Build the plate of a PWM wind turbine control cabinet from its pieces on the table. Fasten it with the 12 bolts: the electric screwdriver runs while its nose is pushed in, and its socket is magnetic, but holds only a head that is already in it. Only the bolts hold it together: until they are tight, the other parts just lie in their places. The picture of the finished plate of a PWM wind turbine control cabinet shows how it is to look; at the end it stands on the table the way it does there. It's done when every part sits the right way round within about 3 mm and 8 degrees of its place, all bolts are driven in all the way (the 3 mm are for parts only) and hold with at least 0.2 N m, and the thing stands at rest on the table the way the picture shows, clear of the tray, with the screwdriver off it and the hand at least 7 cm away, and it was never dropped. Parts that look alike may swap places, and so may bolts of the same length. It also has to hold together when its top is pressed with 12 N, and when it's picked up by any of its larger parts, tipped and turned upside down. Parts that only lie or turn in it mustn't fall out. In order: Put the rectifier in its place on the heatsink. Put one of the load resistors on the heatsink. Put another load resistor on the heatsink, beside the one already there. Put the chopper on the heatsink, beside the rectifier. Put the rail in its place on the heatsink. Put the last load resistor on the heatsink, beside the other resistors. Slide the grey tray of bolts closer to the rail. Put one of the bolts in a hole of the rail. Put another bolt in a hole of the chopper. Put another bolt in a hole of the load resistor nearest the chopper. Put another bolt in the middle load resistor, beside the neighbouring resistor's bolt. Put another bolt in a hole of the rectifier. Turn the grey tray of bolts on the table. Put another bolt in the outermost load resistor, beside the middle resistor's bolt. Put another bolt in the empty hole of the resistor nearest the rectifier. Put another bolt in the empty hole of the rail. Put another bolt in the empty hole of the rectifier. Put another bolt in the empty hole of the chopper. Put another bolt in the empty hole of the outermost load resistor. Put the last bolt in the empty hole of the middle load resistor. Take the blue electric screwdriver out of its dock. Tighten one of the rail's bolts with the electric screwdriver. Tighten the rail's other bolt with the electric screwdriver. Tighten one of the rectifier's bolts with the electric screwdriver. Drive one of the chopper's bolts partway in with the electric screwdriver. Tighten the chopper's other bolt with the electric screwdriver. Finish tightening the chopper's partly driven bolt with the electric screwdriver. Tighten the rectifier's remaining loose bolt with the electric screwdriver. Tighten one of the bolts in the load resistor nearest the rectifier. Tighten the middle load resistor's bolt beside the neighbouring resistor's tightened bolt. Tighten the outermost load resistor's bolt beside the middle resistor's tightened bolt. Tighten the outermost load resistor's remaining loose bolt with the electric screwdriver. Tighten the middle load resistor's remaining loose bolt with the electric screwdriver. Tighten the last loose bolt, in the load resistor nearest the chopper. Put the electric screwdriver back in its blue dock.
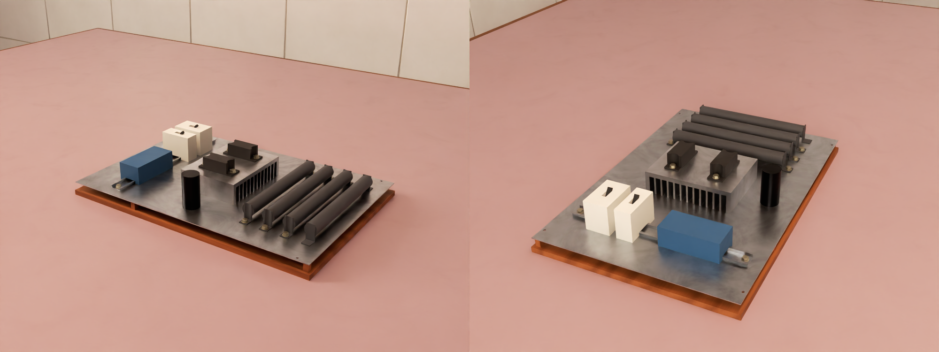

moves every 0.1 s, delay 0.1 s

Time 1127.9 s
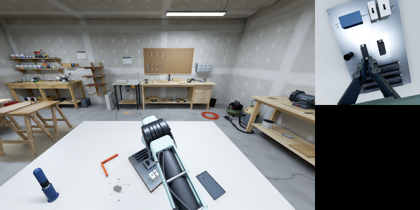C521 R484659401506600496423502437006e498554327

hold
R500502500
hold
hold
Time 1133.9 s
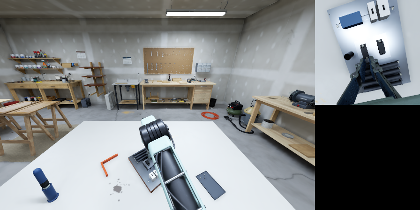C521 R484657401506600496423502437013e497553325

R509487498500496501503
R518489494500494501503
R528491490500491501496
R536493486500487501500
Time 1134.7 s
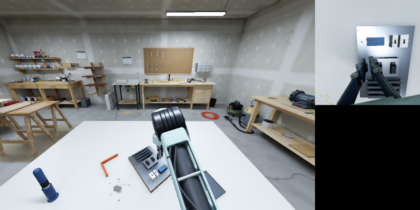C521 R506650393505600498443501418012e509537319

R548500482499483501500
R547501483500484501500
R546501483500483501500
R547500484500483501500
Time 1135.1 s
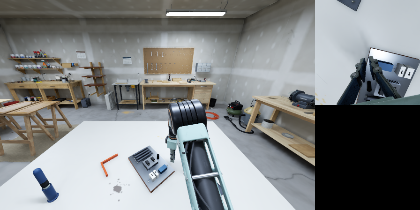C521 R527650385502600499466500406012e521530316

R548500483500483501500
R546500481500483501500
R545501481501484501500
R545504482501484500500
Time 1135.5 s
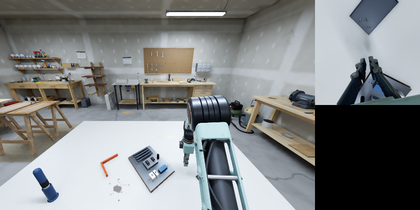C521 R548650378501600500492500400012e533526313

R543508484500484500500
R539515485500486500500
R532519488500489501500
R524521491500491500500
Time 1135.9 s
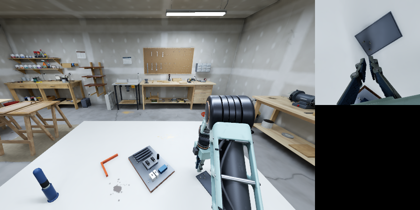C521 R567654370500600501516501401012e544525311

R516518494500494500500
R508512497500497500500
R503506499
R501503500
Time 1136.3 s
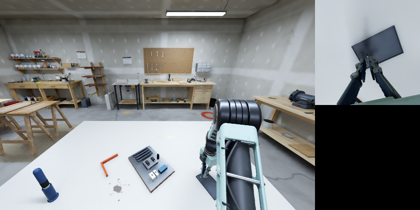C521 R575662368499600501525501403012e550529314

hold
hold
hold
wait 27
R501502499
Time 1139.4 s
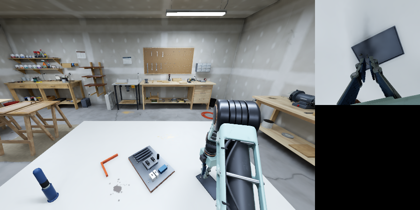C521 R575662368499600501525501403012e551529314

R501504499
R501507499
R500509499
R500510500
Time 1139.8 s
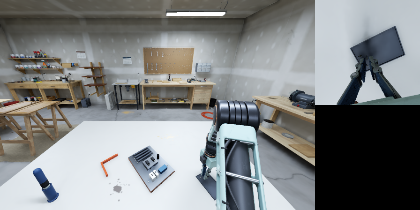C521 R575665367499600501525501403012e551530315

R500509500501500499500
R500506500
R500503500
hold
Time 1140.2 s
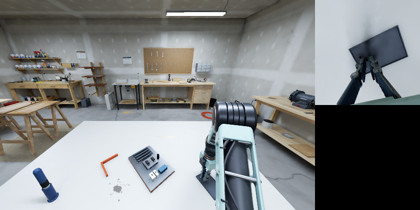C521 R575668367500600502525502403012e552531316

R500501500
R500500500500500500488
hold
R500500500
hold
